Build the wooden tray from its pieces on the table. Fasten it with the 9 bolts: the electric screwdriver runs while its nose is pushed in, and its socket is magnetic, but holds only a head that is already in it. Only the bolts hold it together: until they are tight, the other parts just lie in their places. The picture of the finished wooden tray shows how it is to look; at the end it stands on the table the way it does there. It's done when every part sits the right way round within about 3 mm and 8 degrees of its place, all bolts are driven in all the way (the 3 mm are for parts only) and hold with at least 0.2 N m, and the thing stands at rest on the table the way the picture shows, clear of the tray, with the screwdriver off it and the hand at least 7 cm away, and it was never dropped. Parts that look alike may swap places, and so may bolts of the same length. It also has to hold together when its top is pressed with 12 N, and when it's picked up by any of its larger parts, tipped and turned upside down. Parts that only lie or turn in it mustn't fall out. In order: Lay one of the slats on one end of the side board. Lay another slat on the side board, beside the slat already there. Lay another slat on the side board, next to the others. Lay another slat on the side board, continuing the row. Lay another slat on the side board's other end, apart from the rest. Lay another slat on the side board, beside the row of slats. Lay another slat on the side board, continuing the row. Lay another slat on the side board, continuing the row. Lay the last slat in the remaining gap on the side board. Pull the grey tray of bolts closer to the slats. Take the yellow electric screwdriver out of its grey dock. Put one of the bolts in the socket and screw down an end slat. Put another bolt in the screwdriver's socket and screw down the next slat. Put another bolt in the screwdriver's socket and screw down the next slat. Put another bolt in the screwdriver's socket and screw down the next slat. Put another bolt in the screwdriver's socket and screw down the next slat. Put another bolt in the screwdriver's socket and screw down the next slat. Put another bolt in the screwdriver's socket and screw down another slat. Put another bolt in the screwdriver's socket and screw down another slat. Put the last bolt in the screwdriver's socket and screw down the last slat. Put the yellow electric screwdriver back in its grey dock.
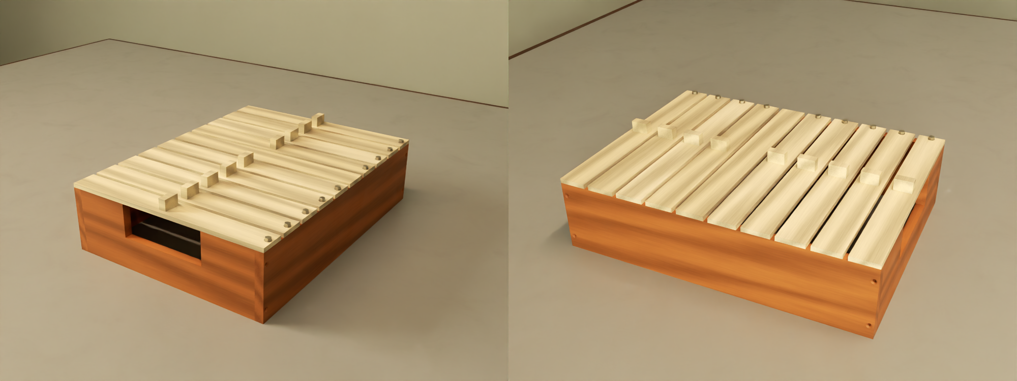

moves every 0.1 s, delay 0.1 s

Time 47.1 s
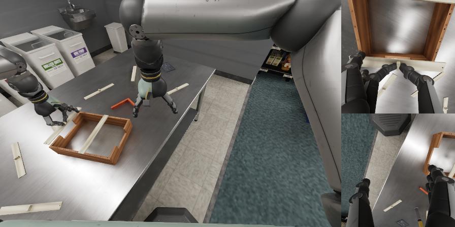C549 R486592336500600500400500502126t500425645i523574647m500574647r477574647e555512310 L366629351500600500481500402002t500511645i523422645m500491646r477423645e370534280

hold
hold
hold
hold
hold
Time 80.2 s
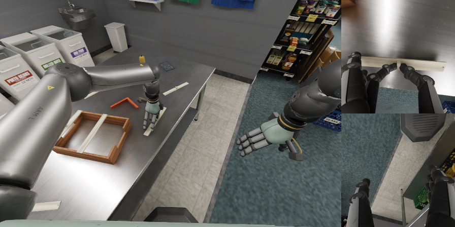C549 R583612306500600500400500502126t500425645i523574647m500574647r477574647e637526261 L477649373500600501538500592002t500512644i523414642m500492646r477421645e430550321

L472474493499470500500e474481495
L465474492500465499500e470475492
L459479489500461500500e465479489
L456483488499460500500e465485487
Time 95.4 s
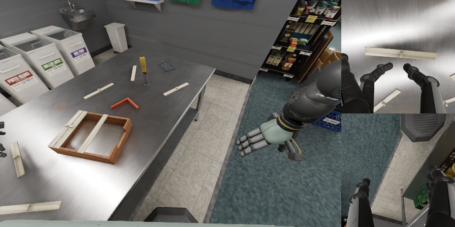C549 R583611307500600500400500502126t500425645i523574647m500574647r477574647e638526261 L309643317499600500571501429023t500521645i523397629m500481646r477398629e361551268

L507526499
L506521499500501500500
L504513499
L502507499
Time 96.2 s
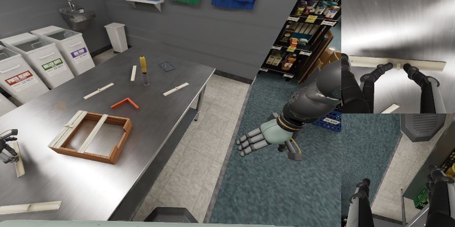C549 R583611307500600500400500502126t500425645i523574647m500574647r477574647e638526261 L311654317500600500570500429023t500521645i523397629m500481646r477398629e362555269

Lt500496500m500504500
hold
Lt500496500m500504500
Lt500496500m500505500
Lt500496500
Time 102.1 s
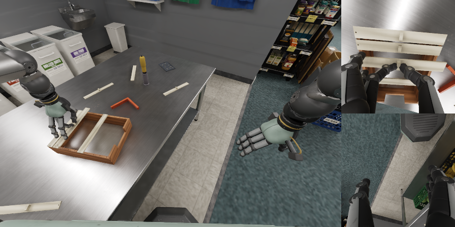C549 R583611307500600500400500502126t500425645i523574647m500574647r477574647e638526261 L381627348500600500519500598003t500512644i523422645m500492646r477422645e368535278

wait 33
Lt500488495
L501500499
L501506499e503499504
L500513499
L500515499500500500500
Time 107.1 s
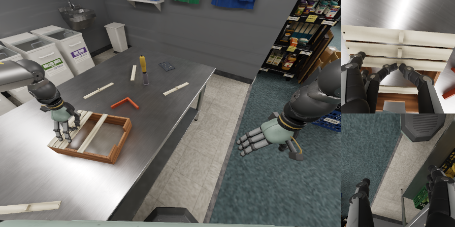C549 R583610307500600500400500502126t500425645i523574647m500574647r477574647e638526261 L381635348500600499519501598000t500510644i523422645m500493646r477422645e369536281

hold
hold
L500500499t500493497m500511495
L501500499t500498499m500503499
Lt500501500m500499500
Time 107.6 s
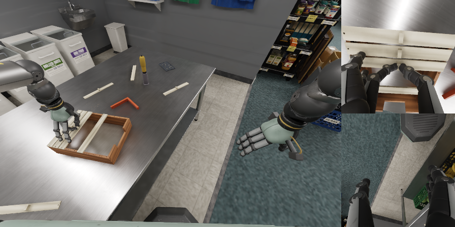C549 R583610307500600500400500502126t500425645i523574647m500574647r477574647e638526261 L381635348500600499519501598001t500511644i523422645m500492646r477422645e369537280

hold
Lt500501500
Lt500501500m500499500
Lt500504500m500497500
Lt500507500i500491495m500492500r500491495
Lt500509501i500483491m500491500r500483491
Lt500509502i500483490m500491501
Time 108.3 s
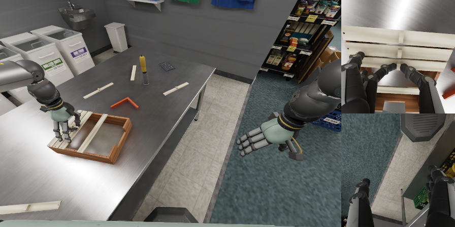C549 R583610307500600500400500502126t500425645i523574647m500574647r477574647e638526261 L381635348500600499519501598012t500516644i523414641m500486646r477415641e369537280

L500499499t500508502i500487491r500488492
Lt500503502i500490492m500499501r500489491
L500498499t500497499i500494495m500506498r500493494
L500495499t500491497i500502502m500514495r500501500
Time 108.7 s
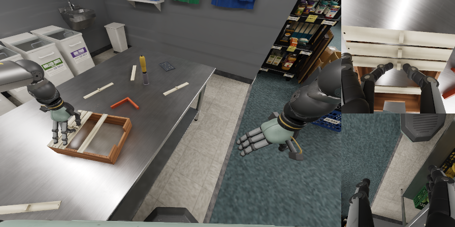C549 R583610307500600500400500502126t500425645i523574647m500574647r477574647e638526261 L381635348500600499519501598019t500519645i523399631m500483646r477400631e369536280

L500490499t500490496i500506505m500515494r500506505
L501482498t500495499i500503503m500507498r500503503
L501477498t500504501i500498498m500494502r500497498
L500480499t500509503i500494495m500486505r500494495
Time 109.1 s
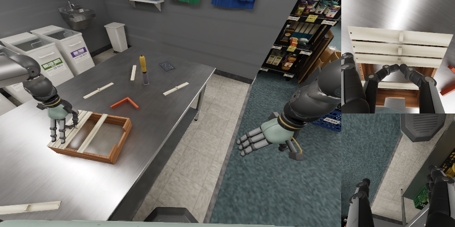C549 R583610307500600500400500502126t500425645i523574647m500574647r477574647e638526261 L381628347500600500519500598002t500513643i523403634m500493643r477403634e368534279

L500487499
L500494499
hold
Lr500499499
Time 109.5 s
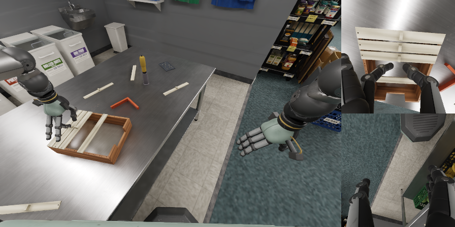C549 R583610307500600500400500502126t500425645i523574647m500574647r477574647e638526261 L381625347500600499519501598022t500520645i523397629m500481647r477398629e368533278

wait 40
B499501503
B497504515
B493508532
B489512548
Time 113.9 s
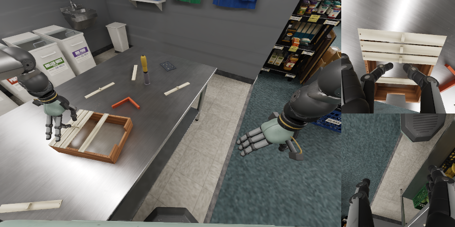C549 R583611307500600500400500502126t500425645i523574647m500574647r477574647e636526262 L380625347499600499519501598022t500520645i523397629m500481647r477397629e366533275

B487514557
B486515561
B487514555
B490511544
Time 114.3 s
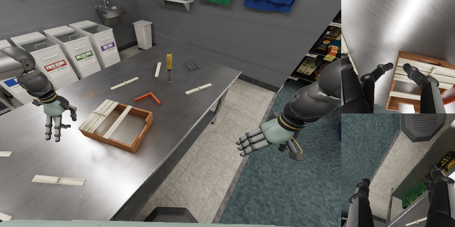C549 R583610307500600500400500502126t500425645i523574647m500574647r477574647e637526263 L381625347500600499519501598022t500520645i523397629m500481647r477397629e367533275

B494506527
hold
hold
hold
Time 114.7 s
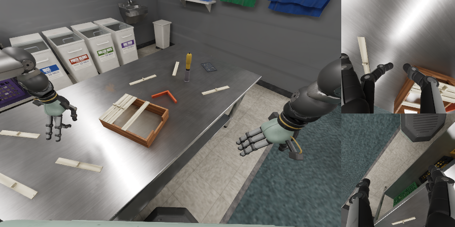C548 R584610307500600500400500502126t500425645i523574647m500574647r477574647e639526261 L381625348500600500519500598022t500520645i523397629m500481647r477397629e369533279

hold
hold
hold
hold
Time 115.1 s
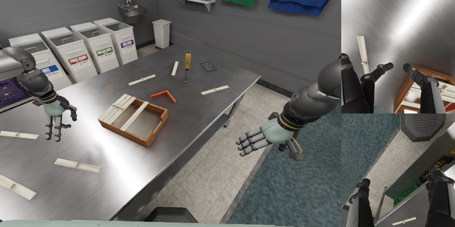C549 R583610307500600500400500502126t500425645i523574647m500574647r477574647e638526261 L381625347500600499519501598022t500520645i523397629m500481647r477397629e368533278

hold
hold
hold
hold
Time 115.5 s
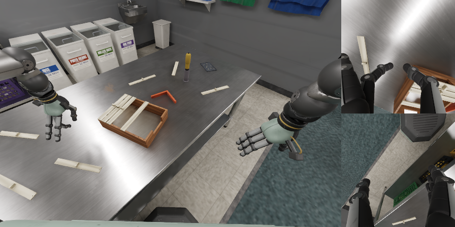C549 R583610307500600500400500502126t500425645i523574647m500574647r477574647e638526261 L381625347500600499519501598022t500520645i523397629m500481647r477397629e368533278

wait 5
L497500499
L492501499501501501500
L482502500502503503500t500498499m500503499
L471504500504504505500t500494498i500502501m500509497r500503502
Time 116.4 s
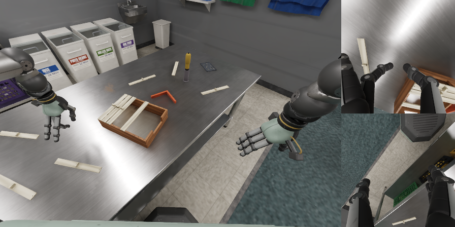C549 R583610307500600500400500502126t500425645i523574647m500574647r477574647e638526261 L377626348498600501521500598021t500520645i523397629m500482646r477397629e367534277

L461505500505505507500t500491497i500505505m500514495r500506505
L455505500505506508500t500489496i500506505m500516493r500506505
L453504501506507508500t500492498i500506505m500510497r500506505
L453505501506507509500t500492498i500506505m500508498r500506505
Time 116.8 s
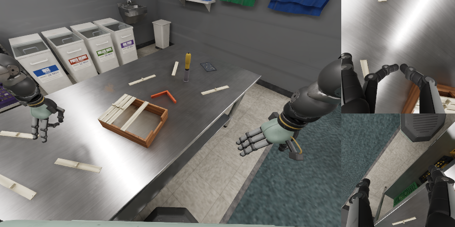C549 R583610307500600500400500502126t500425645i523574647m500574647r477574647e638526261 L358628348488599509530495595000t500511642i523403634m500496641r477404634e364537272

L453506501505506509500t500495499i500507505m500504500r500507505e492516489
L453506502505506509500t500493498i500507505m500507497r500507504
L452508501505506509500t500504503i500491492m500491505r500490492e494515490
L453507501505507510500m500491504
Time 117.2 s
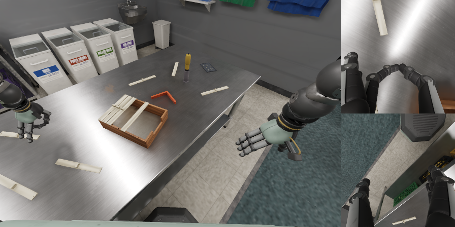C549 R583611307500600500400500502126t500425645i523574647m500574647r477574647e638526261 L337633350477596517539493592000t500510643i523408638m500495643r477409638e361544267

L453507500504506510500t500504502i500491493r500489492
L455505501505506509500i500495496e497512493
L455506500505506509500r500499499
L453505500504506510500
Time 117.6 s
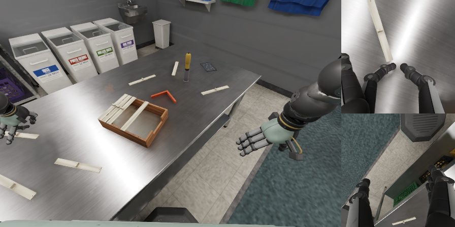C549 R583609307500600500400500502126t500425645i523574647m500574647r477574647e638525260 L316633350466591525549494587009t500514645i523398629m500488646r477398629e359546263

L454504501504506510500
L454506501504506510500r500498498
L457505502504505510500
L461504503503505510500
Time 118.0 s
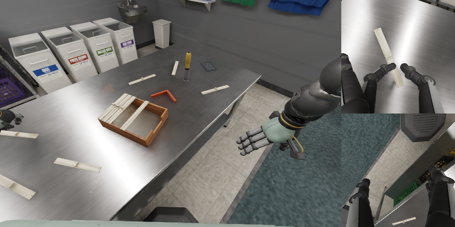C549 R583609307500600500400500502126t500425645i523574647m500574647r477574647e638525261 L296636351456584533557497582009t500514645i523397629m500488646r477399631e360549264

L468504503503504508500
L479503502502503505500
L490501501
L497499500501500501500
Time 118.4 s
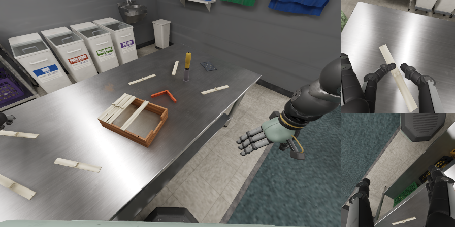C549 R583609307500600500400500502126t500425645i523574647m500574647r477574647e638525260 L285638352451579537561500580009t500514645i523397629m500488646r477399631e362552268

hold
hold
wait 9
Lr500498498
L501502499t500498499m500502499
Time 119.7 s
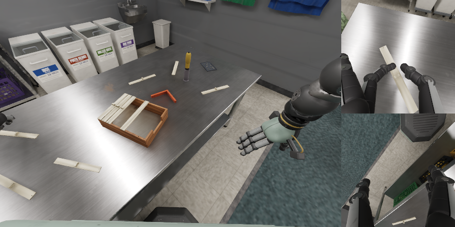C549 R583609307500600500400500502126t500425645i523574647m500574647r477574647e638525261 L285638352451579537560500580009t500514645i523397629m500488646r477399631e361552268

L500509499t500495498i500502501m500508497r500500499
L500518499t500491497i500505505m500513495r500503503
L500525500t500489495i500506505m500516493r500505504
L500525498t500492497i500506505m500509496r500506505
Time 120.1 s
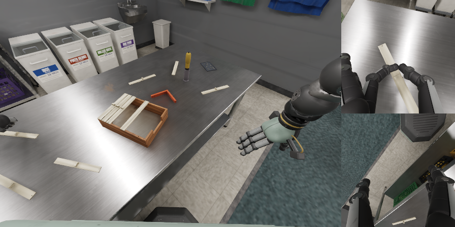C549 R583609307500600500400500502126t500425645i523574647m500574647r477574647e638525261 L284646352451579537560500580000t500509643i523402633m500496643r477403634e363556272

L502519497t500491496i500506505m500511495r500506504
L505511495i500507505r500506504
L509504493i500507505r500505503
L513499489t500492497r500506504
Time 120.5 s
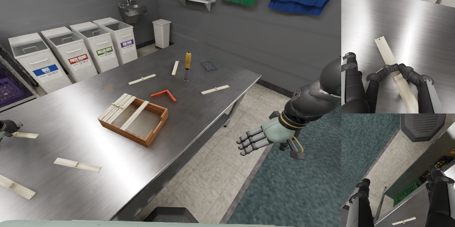C549 R583609307500600500400500502126t500425645i523574647m500574647r477574647e638525260 L286652351451579537560500580000t500508643i523409639m500495644r477410639e363559271

L516498486t500503502i500491493m500495503r500491493
L521499483r500487490
L525499480r500486489
L528498479t500502501i500493494
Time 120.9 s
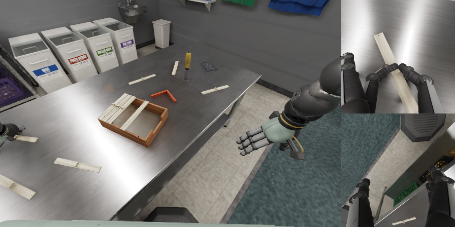C549 R583609307500600500400500502126t500425645i523574647m500574647r477574647e638525261 L294652344450579537560500580002t500511644i523402633m500491646r477400632e358555259

L528498479
L528498479m500499500r500499499
L527499479
L526499480
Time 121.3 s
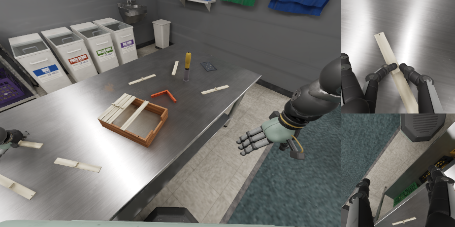C549 R583609307500600500400500502126t500425645i523574647m500574647r477574647e638525261 L306652335450578537560500580004t500512645i523398629m500490646r477397629e355554245

L527498480
L524498482
L519498485
L512496489
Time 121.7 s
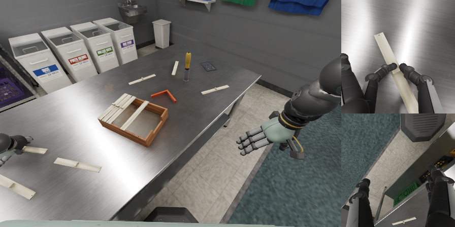C548 R583609307500600500400500502126t500425645i523574647m500574647r477574647e638525261 L316651328450579537560500580004t500512645i523397629m500490646r477397629e355555236

L506492494
L502490499
L500491501
L499492501501498499500
